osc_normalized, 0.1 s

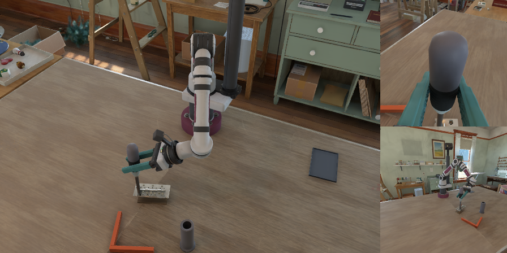R 460 -27 948, 31 -85 -43, -94 -34 -1, 34. Camera 989 457 1718, -66 -34 -67, -45 89 -1

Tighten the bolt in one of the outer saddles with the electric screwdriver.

[0.000, 0.000, -0.002, 0.000, 0.000, 0.000, 0.99]
